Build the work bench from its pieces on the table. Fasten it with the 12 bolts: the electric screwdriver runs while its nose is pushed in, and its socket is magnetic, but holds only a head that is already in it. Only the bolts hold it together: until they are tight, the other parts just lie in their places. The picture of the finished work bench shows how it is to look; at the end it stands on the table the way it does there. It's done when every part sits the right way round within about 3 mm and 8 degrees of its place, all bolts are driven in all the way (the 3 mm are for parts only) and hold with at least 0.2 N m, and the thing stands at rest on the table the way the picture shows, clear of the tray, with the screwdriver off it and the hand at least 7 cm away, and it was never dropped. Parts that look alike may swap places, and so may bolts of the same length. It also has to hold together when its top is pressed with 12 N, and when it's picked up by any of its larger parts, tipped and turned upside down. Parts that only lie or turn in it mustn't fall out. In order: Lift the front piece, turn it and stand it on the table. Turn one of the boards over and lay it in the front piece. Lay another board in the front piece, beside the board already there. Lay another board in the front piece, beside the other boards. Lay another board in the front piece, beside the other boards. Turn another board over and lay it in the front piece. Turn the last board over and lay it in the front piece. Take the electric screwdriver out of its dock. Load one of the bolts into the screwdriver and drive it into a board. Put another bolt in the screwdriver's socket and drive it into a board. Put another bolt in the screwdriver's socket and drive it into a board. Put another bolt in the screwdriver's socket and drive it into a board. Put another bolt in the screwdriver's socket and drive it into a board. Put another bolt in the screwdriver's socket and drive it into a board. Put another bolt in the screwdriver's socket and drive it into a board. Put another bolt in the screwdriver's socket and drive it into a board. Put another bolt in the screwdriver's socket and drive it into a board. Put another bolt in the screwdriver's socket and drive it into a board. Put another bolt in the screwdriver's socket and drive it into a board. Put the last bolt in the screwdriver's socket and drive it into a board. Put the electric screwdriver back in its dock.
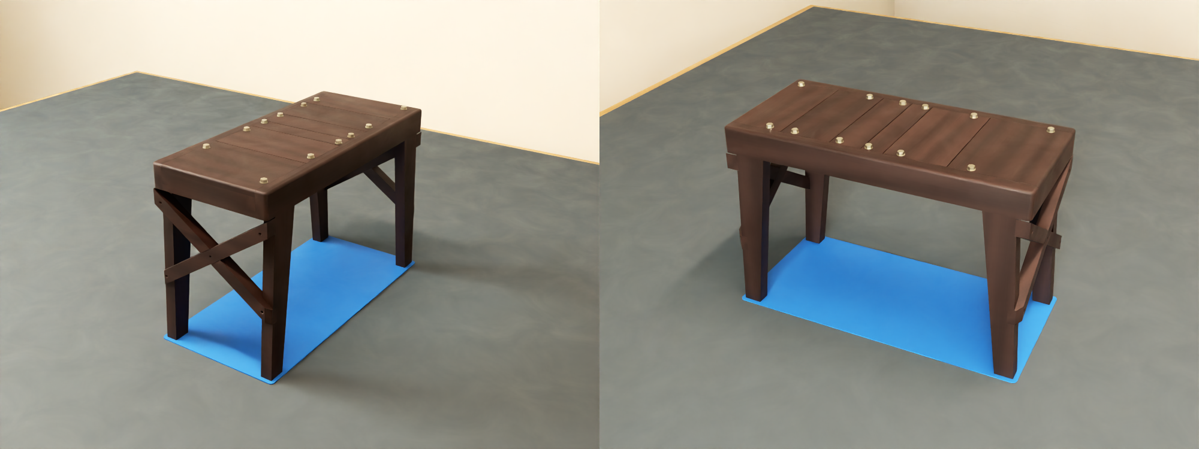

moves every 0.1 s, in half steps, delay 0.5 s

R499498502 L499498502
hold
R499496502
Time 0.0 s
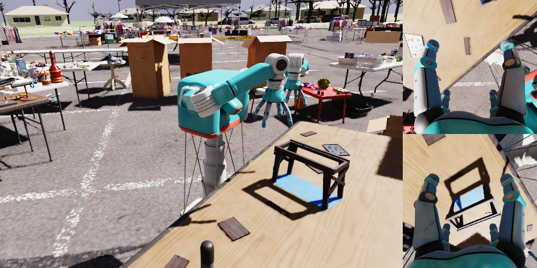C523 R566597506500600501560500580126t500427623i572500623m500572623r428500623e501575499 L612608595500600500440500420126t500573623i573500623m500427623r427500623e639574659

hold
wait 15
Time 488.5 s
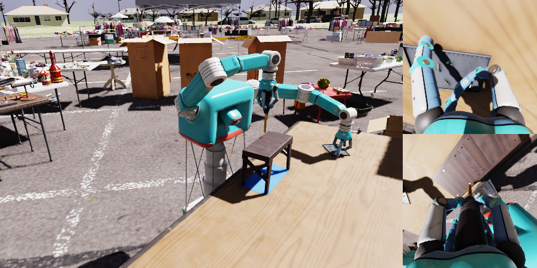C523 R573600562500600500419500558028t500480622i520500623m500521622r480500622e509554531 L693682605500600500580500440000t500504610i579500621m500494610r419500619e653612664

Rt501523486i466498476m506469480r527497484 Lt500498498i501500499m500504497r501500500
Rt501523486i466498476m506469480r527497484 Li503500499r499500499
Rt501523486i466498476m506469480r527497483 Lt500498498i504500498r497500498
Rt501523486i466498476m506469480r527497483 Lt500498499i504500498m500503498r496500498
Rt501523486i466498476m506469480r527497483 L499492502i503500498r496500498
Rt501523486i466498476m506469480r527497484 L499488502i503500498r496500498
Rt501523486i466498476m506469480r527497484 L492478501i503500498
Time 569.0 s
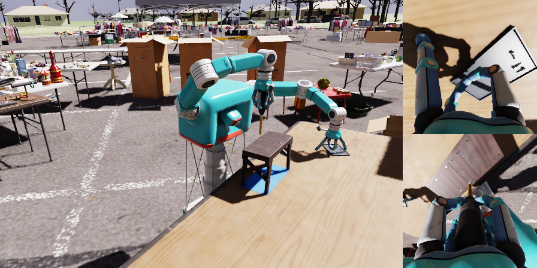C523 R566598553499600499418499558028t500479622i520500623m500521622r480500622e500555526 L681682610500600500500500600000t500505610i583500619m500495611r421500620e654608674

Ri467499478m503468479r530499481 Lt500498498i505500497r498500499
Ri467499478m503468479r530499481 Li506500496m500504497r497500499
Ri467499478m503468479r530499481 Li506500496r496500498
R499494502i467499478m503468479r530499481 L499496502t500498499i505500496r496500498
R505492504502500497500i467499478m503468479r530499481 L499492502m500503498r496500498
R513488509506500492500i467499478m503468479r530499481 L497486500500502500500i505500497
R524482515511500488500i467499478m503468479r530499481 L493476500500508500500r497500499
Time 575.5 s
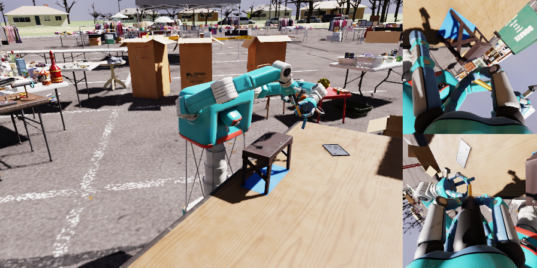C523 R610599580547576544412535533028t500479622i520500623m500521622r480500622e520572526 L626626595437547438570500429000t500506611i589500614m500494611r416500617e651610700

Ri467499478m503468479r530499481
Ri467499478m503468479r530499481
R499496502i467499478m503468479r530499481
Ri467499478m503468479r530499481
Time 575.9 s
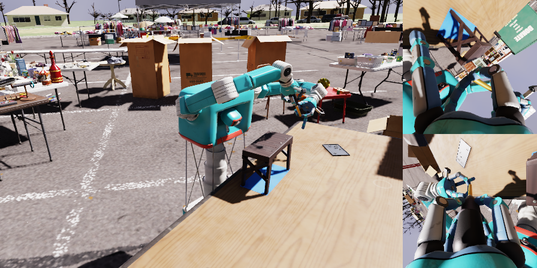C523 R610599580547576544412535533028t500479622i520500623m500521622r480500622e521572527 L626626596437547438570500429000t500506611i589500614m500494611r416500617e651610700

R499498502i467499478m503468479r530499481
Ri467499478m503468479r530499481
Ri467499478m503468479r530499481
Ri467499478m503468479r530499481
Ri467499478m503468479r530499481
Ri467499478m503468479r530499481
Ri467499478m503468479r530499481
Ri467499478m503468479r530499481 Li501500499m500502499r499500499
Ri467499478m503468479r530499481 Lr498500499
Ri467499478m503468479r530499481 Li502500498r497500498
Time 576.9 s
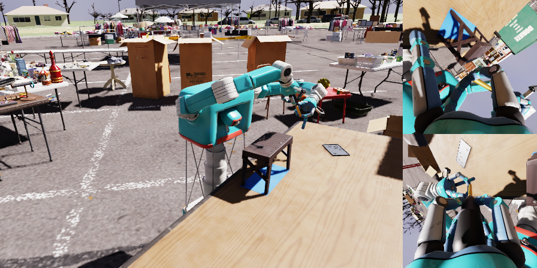C523 R610599580547576544412535533028t500479622i520500623m500521622r480500622e521572526 L626626596437547438570500429000t500506611i589500614m500494611r416500617e651610700

Ri467499478m503468479r530499481 Lr497500498
Rt501524486i467499478m503468479r530499481 Lt500499499i504500497r497500498
Ri467499478m503468479r530499481
Ri467499478m503468479r530499481 L496496502m500501499
Ri467499478m503468479r530499481 L498498503r499500499
Ri467499478m503468479r530499481 L500500503
Ri467499478m503468479r530499481 L504506505i501500499
R497494500i467499478m503468479r530499481 L509514509
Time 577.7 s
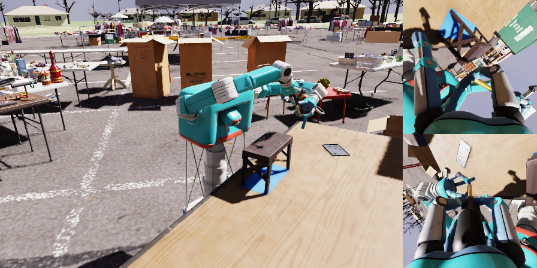C523 R610599580547576544412535533028t500480622i520500623m500521622r480500622e521572526 L626626596437547438570500429000t500506611i589500615m500494611r412500615e651610700

Ri467499478m503468479r530499481 L513518509
Ri467499478m503468479r530499481 L513520509r499500500
Rt501523487i467499478m503468479r530499481 L509514509
Rt501523487i467499478m503468479r530499481 L504506505
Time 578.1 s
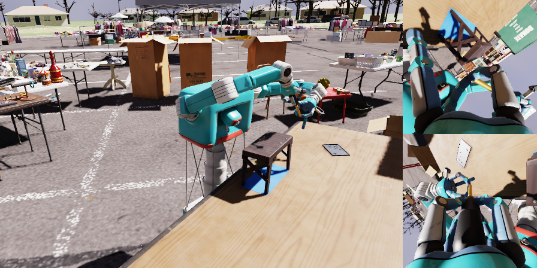C523 R610599581547576544412535533028t500480622i520500623m500521622r480500622e521572527 L626627596437547438570500429000t500506611i592500612m500494611r411500614e651610701

Ri467499478m503468479r530499481 L496492499r499500499
Ri467499478m503468479r530499481 Lr498500498
Ri467499478m503468479r530499481
Ri467499478m503468479r530499481
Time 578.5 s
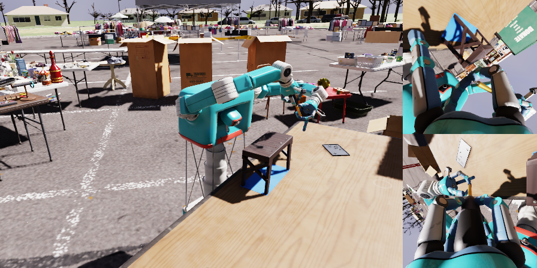C523 R610599580547576544412535533028t500480622i520500623m500521622r480500622e521572526 L629631598437547438570500429000t500505610i590500614m500495610r409500613e651612702

Ri467499478m503468479r530499481
Ri467499478m503468479r530499481
Ri467499478m503468479r530499481
Ri467499478m503468479r530499481
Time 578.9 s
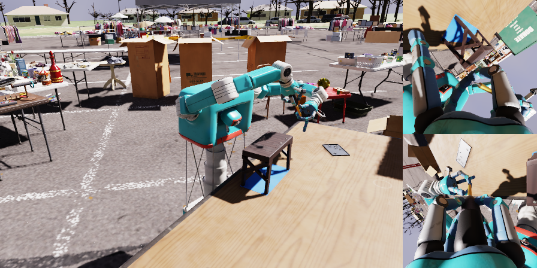C523 R610599580547576544412535533028t500479622i520500623m500521622r480500622e521572526 L629631597437547438570500429000t500505610i590500614m500495610r410500614e651612702

Ri467499478m503468479r530499481
Ri467499478m503468479r530499481
Ri467499478m503468479r530499481
Ri467499478m503468479r530499481
Ri467499478m503468479r530499481
Ri467499478m503468479r530499481
Ri467499478m503468479r530499481
Ri467499478m503468479r530499481
Ri467499478m503468479r530499481
Ri467499478m503468479r530499481
Ri467499478m503468479r530499481
Ri467499478m503468479r530499481
Ri467499478m503468479r530499481
Ri467499478m503468479r530499481
Ri467499478m503468479r530499481
Ri467499478m503468479r530499481
Ri467499478m503468479r530499481
Ri467499478m503468479r530499481
Ri467499478m503468479r530499481
Ri467499478m503468479r530499481
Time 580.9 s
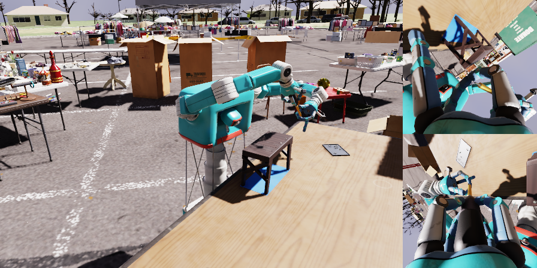C523 R610599580547576544412535533028t500479622i520500623m500521622r480500622e521572526 L629631597437547438570500429000t500505610i590500614m500495610r410500614e651612702

Ri467499478m503468479r530499481
Ri467499478m503468479r530499481
Ri467499478m503468479r530499481
Ri467499478m503468479r530499481
Ri467499478m503468479r530499481
Ri467499478m503468479r530499481
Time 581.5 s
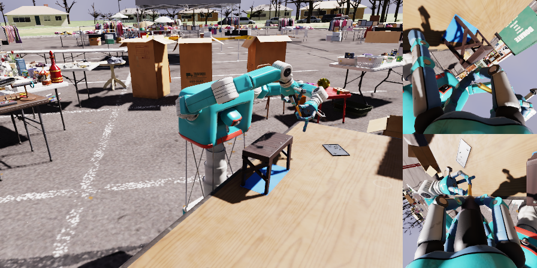C523 R610599580547576544412535533028t500479622i520500623m500521622r480500622e521572526 L629631597437547438570500429000t500505610i590500614m500495610r410500614e651612702

Ri467499478m503468479r530499481
Ri467499478m503468479r530499481
Ri467499478m503468479r530499481
Ri467499478m503468479r530499481
Ri467499478m503468479r530499481
Ri467499478m503468479r530499481
Ri467499478m503468479r530499481
Ri467499478m503468479r530499481
Ri467499478m503468479r530499481
Ri467499478m503468479r530499481
Ri467499478m503468479r530499481
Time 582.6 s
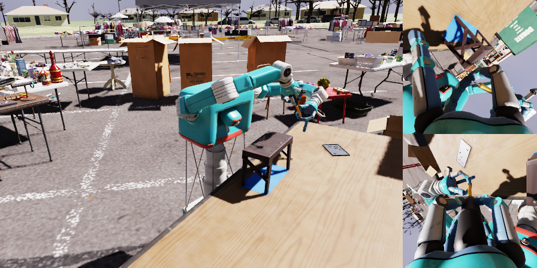C523 R610599580547576544412535533028t500479622i520500623m500521622r480500622e521572526 L629631597437547438570500429000t500505610i590500614m500495610r410500614e651612702

Ri467499478m503468479r530499481
Ri467499478m503468479r530499481
Ri467499478m503468479r530499481
Ri467499478m503468479r530499481
R496494499i467499478m503468479r530499481
R492490497i467499478m503468479r530499481
R488484493i467499478m503468479r530499481
R482478487i467499478m503468479r530499481
R477472481499500502500i467499478m503468479r530499481 L500496503
R472470474496502505500i467499478m503468479r530499481 L504494505
R469470468491504513500i467499478m503468479r530499481 L510492510500500497500
R468476462485506521500i467499478m503468479r530499481 L518490516501502491500
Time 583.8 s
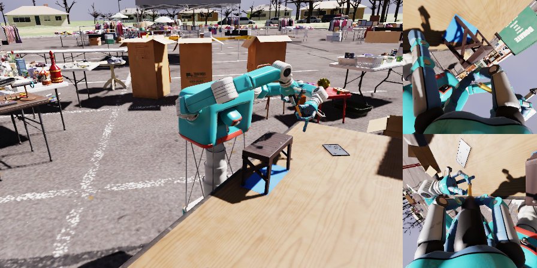C523 R609598580547576544412535533028t500479622i520500623m500521622r480500622e520572526 L629631597437547438570500429000t500505610i590500614m500495610r410500614e651612702

R469482455478510531500i467499478m503468479r530499481 L527496520506506482500
R467492446473514540500i467499478m503468479r530499481 L535504520508512471500
R463498439471520543500i467499478m503468479r530499481 L543516519511518461500i503500497r498500498
R461502432468522544500i467499478m503468479r530499481 L549526518512522452500t500501500m500499500
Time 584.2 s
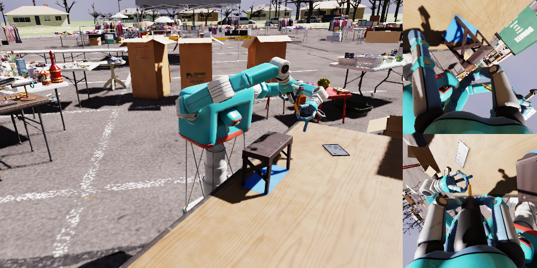C523 R604594575545578542412533533028t500479622i520500623m500521622r480500622e515569525 L630631598437547438570500429000t500505610i590500614m500495610r410500614e651611703

R455502425472524539500i467499478m503468479r530499481 L553534516514526446500t500503501i506500495m500497501r496500497
R454506424478526531500i467499478m503468479r530499481 L554538517514530446500t500504501i506500495m500496501
R457510429482524521500i467499478m503468479r530499481 L555540516515536449500t500504501m500496501r496500497
R465516443488520513500i467499478m503468479r530499481 L557542517515538452500r497500497
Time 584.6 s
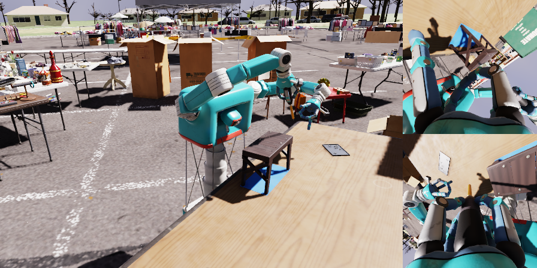C523 R597592563527593525408517536028t500479622i520500623m500521622r480500622e517562531 L637632602442560444565492424000t500505610i590500614m500495610r411500614e651608701

R474518461494514508500i467499478m503468479r530499481 L561546517516542455500t500502500m500497500r497500497
R484518478498508503500i467499478m503468479r530499481 L563548519515544459500r497500497
R493514490499504502500i467499478m503468479r530499481 L565550520513546465500t500502500m500498500
R497508498i467499478m503468479r530499481 L566550521512548469500r496500497
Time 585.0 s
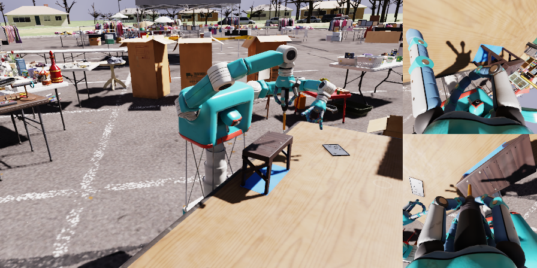C523 R588594546504600504414502551028t500479622i520500623m500521622r480500622e516559532 L649641606460584463541480411003t500508611i594500610m500492611r409500613e653606695

R499502502i467499478m503468479r530499481 L568550522512550474500
Ri467499478m503468479r530499481 L567550519511550478500
Ri467499478m503468479r530499481 L567552519507550483500r497500497
Ri467499478m503468479r530499481 L565550520507548488500r497500497
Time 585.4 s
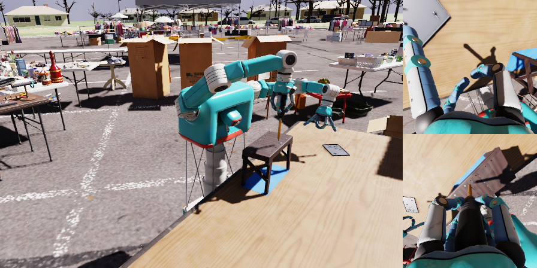C523 R583599538499600499419500558028t500479622i520500623m500521622r480500622e513561529 L663652610481597483505483401008t500511611i596500609m500489611r409500613e654608689

Ri467499478m503468479r530499481 L559544521504544491500
Ri467499478m503468479r530499481 L550538516502538494500r498500498
Ri467499478m503468479r530499481 L538528513501528496500
Ri467499478m503468479r530499481 L524518508501518498500
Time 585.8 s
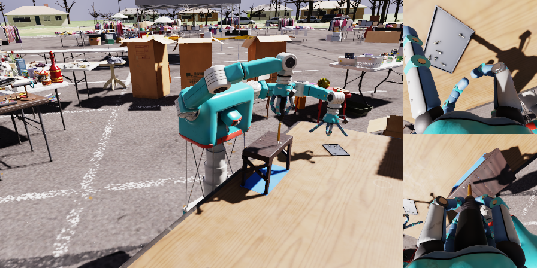C523 R583600538499600499419500559028t500479622i520500623m500521622r480500622e513561529 L678664615494600496466494406010t500512611i596500609m500488611r406500611e654612684

Ri467499478m503468479r530499481 L512508504500510500500r498500498
Ri467499478m503468479r530499481 L503500502
Ri467499478m503468479r530499481 L499496502498502499500
Ri467499478m503468479r530499481 Lr498500498
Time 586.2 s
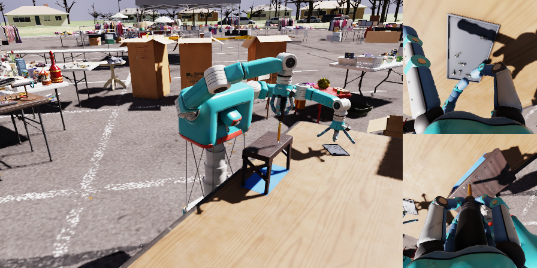C523 R583600538499600499419500559028t500479622i520500623m500521622r480500622e513561529 L691674619499600500439499421010t500512611i596500609m500488611r407500611e654615681

R499496502t501524486i467499478m503468479r530499481
Rt501524486i467499478m503468479r530499481 Lr496500496
Ri467499478m503468479r530499481
Ri467499478m503468479r530499481
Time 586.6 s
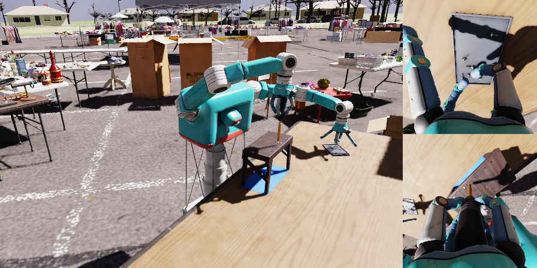C523 R583600538499600499419500559028t500479622i520500623m500521622r480500622e513561529 L693676620499600500434499425010t500512611i596500609m500488611r408500612e654616681

Ri467499478m503468479r530499481
Ri467499478m503468479r530499481
Ri467499478m503468479r530499481
Ri467499478m503468479r530499481
Ri467499478m503468479r530499481
R497498498i467499478m503468479r530499481
R498500493i467499478m503468479r530499481
R498502493i467499478m503468479r530499481
R497502498i467499478m503468479r530499481
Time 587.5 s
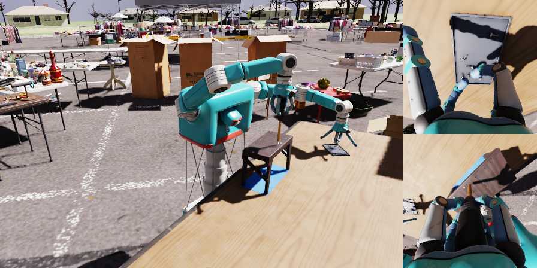C523 R583600538499600499419500559028t500480622i520500623m500521622r480500622e513561529 L693676620500600500434499425010t500512611i596500609m500488611r408500612e654616681

R497502500i467499478m503468479r530499481
R499504502i467499478m503468479r530499481
Ri467499478m503468479r530499481
Rt501523487i467499478m503468479r530499481
Ri467499478m503468479r530499481
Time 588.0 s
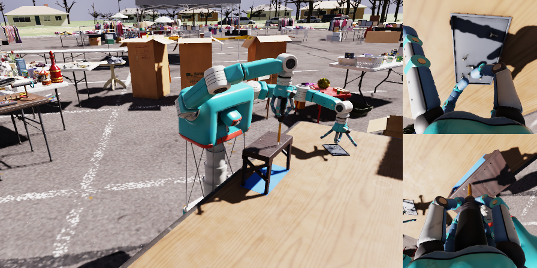C523 R583602537499600499419500558028t500480622i520500623m500521622r480500622e513562528 L693676620500600500434499425010t500512611i596500609m500488611r408500612e654616681

Ri467499478m503468479r530499481
Rt501524486i467499478m503468479r530499481
Ri467499478m503468479r530499481
Ri467499478m503468479r530499481
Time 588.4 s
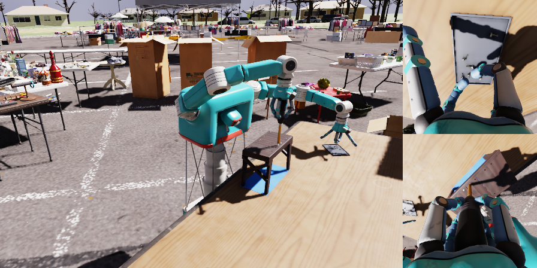C523 R583603537499600499419500559028t500479622i520500623m500521622r480500622e513562527 L693676620500600500434499425010t500512611i596500609m500488611r408500612e654616681

Ri467499478m503468479r530499481
Ri467499478m503468479r530499481
Ri467499478m503468479r530499481
Ri467499478m503468479r530499481
Ri467499478m503468479r530499481
Ri467499478m503468479r530499481
Ri467499478m503468479r530499481
Ri467499478m503468479r530499481
Ri467499478m503468479r530499481
Ri467499478m503468479r530499481
Ri467499478m503468479r530499481
Ri467499478m503468479r530499481
Ri467499478m503468479r530499481
Ri467499478m503468479r530499481
Ri467499478m503468479r530499481
Ri467499478m503468479r530499481
Ri467499478m503468479r531499481
Ri467499478m503468479r531499481
Ri467499478m503468479r531499481
Ri467499478m503468479r531499481
Ri467499478m503468479r531499481
Ri467499478m503468479r531499480
Ri467499478m503468479r531499480
Ri467499478m503468479r531499480
Ri467499478m503468479r531499480
Ri467499478m503468479r531499480
Ri467499478m503468479r531499480
Ri467499478m503468479r531499480
Ri467499478m503468479r531499480
Ri467499478m503468479r531499480
R498496503i467499478m503468479r531499480 L499498502500498500500
R498498503i467499478m503468479r531499480 L499504502500492500500
R497500500t501523487i467499478m503468479r531499480 L499512502500486500500t500499499m500501499
R497500500i467499478m503468479r531499480 L498520503501478498500t500498499i499500501m500502499r497500497
R499500502i467499478m503468479r531499480 L498526503501474498500i498500502r498500498
Ri467499478m503468479r531499480 L498528503500478500500r498500499
Ri467499478m503468479r531499480 L498526503500484500500i498500502
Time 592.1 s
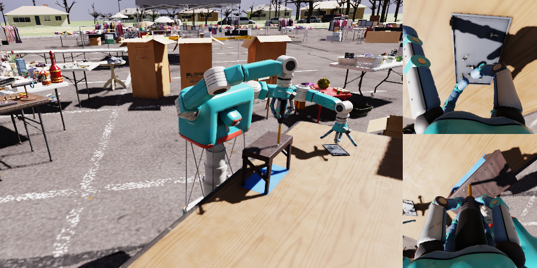C523 R583603537499600499419500558028t500480622i520500623m500521622r480500622e513562527 L693677620500600500436499424010t500512611i596500609m500488611r408500612e654616681

R497496500i467499478m503468479r531499480 L499520502m500501500
Ri467499478m503468479r531499480 L499516502r499500499
Ri467499478m503468479r531499480 L499510502r501500501
R500496503i467499478m503468479r531499480 L499504502
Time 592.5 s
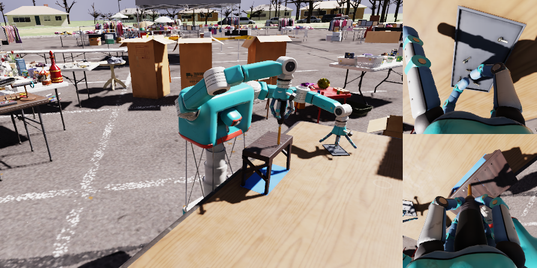C523 R583604537499600499419500559028t500479622i520500623m500521622r480500622e513563527 L693683620500600500449500414007t500510610i595500610m500490610r409500613e654619680

Ri467499478m503468479r531499480 L499504502
Ri467499478m503468479r531499480 Lr500500499
R499498502i467499478m503468479r531499480 Lt500500501
R497502500i467499478m503468479r531499480
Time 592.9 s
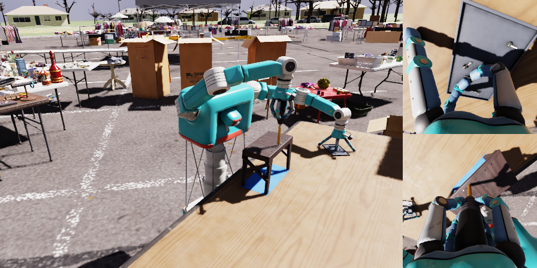C523 R583604537499600499419500559028t500479622i520500623m500521622r480500622e513563527 L693686620500600500452500412005t500510610i594500611m500491610r407500611e654621680

R499504502i467499478m503468479r531499480
R499506502i467499478m503468479r531499480
R499508502500500500500i467499478m503468479r531499480
R500510500i467499478m503468479r531499480
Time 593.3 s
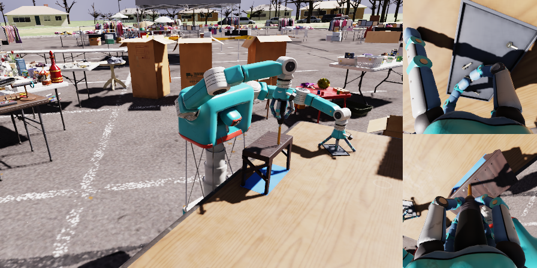C523 R583604537499600499419500558028t500479622i520500623m500521622r480500622e513563527 L693686620500600500452500412005t500509609i594500611m500491609r409500613e654621680

Ri467499478m503468479r531499480 L499504502500500500500
R500508500i467499478m503468479r531499480
R500510500i467499479m503468479r531499480
Ri467499479m503468479r531499480
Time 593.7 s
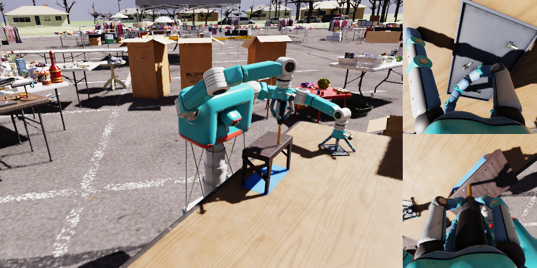C523 R583605537500600499419500558028t500480622i520500623m500521622r480500622e513563527 L693686620500600500452500412004t500509609i594500611m500491609r409500613e654621680

R498512499i468499479m503468479r531499480
Ri467499479m503468479r531499480
Ri467499479m503468479r531499480
Ri467499479m503468479r531499480
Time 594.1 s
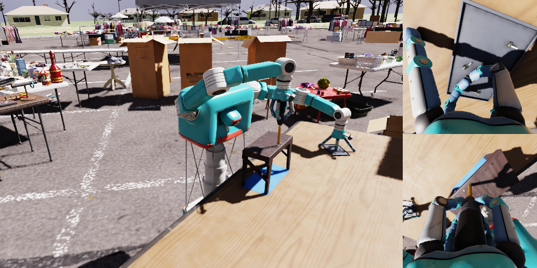C523 R583605537500600499419501558028t500480622i520500623m500521622r480500622e513563527 L693686620500600500452500412004t500509609i594500611m500491609r409500613e654621680

Ri467499479m503468479r531499480
Ri467499479m503468479r531499480
Ri467499479m503468479r531499480
Ri467499479m503468479r531499480
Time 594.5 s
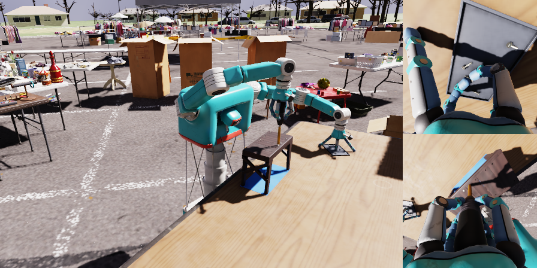C523 R583605537500600499419501558028t500480622i520500623m500521622r480500622e512563526 L693686620500600500452500412004t500509609i594500611m500491609r409500613e654621680

Ri467499479m503468479r531499480 Lm500500501
Ri468499479m503468479r531499480 Lt500498499i499500501m500503498r499500499
Ri468499479m503468479r531499480 Lt500496498i497500503m500507496r501500501
Ri467499479m503468479r531499480 Lt500495497i495500504m500508495r503500502
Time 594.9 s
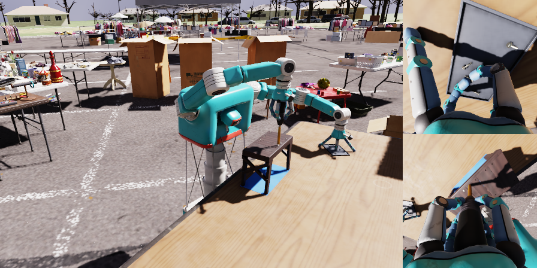C523 R583605537500600499419501558028t500480622i520500623m500521622r480500622e512563526 L693686620500600500452500412004t500509609i594500611m500491609r409500613e654621680

R500514500i468499479m503468479r531499480 Li494500505r504500503
Ri468499479m503468479r531499480 Lm500505497r505500504
Ri468499479m503468480r531499481 Lt500496498i494500505m500506496
Ri468499479m503468479r531499480 L499502502500500500500i494500504
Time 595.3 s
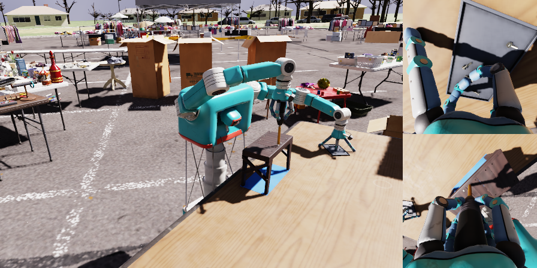C523 R583605537500600499419501558028t500480622i520500623m500521622r480500622e512563526 L693687620500600500452500412000t500507608i593500612m500494608r409500613e654621680

Ri468499479m503468479r531499480 Li494500504r506500505
Ri468499479m503468479r531499480 Lm500507496
Ri468499479m503468479r531499480
Ri468499479m503468479r531499480 L499500502t500495497
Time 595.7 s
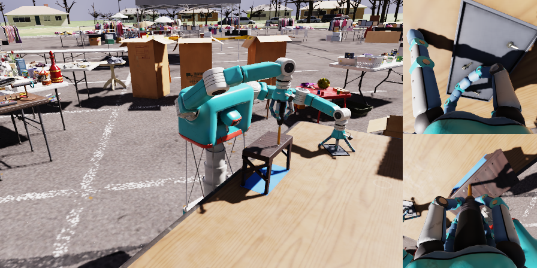C523 R583605537500600499419501558028t500480622i520500622m500521622r480500622e512563526 L693687620500600500452500412000t500507608i591500613m500495608r409500613e654621680

Ri468499479m503468479r531499480 L497498500
Ri468499479m503468479r531499480 L500494500i494500504r506500504
Ri468499479m503468479r531499480 L500488500m500508495
Ri468499479m503468479r531499480 L500484500i494500504r505500503
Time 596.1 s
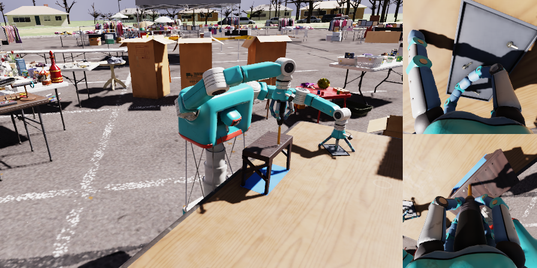C523 R583605537500600499419501558028t500480622i520500622m500521622r480500622e512563526 L693686620500600500452500412000t500507609i590500614m500495608r409500613e654621680

Ri468499479m503468479r531498480 L500480500i494500503m500508494r505500503
Ri468499479m503468479r531498480 L500480500t500495496i495500503r505500503
Ri468498479m503468479r531498480 L498484499i496500502r505500503
Ri468498479m503468479r531498480 L498490499i495500502
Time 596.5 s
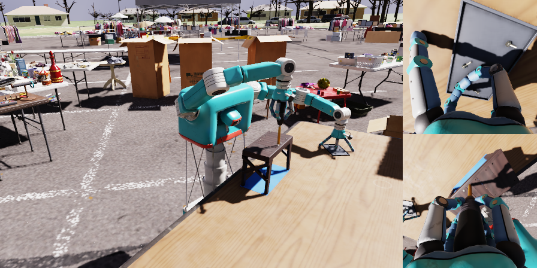C523 R583605537500600499419501558028t500480622i520500622m500521622r480500622e512563526 L693685620500600500452500412000t500506609i586500616m500495609r413500616e654620680

Ri468498479m503468479r531498480 L500494500i497500501
Ri468498479m503468479r531498480 Li497500501
Ri468498479m503468479r531498480 Li498500501
Ri468498479m503468479r531498480
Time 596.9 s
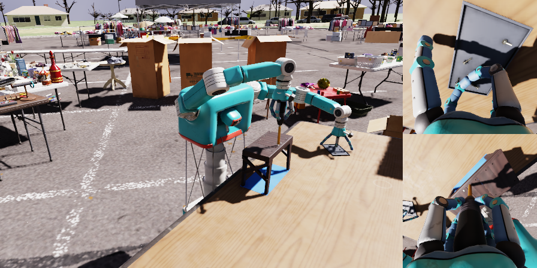C523 R583605537500600499419501559028t500480622i520500622m500521622r480500622e512563526 L693682620500600500452500412000t500506609i580500620m500495609r419500619e654619681

Ri468498479m503468479r531498480 Lt500496497m500506495
Ri468498479m503468479r531498480 Lt500497498m500505496
Ri468498479m503468479r531498480 Lm500504497
Ri468498479m503468479r531498480 Lt500498499i501500500m500503498
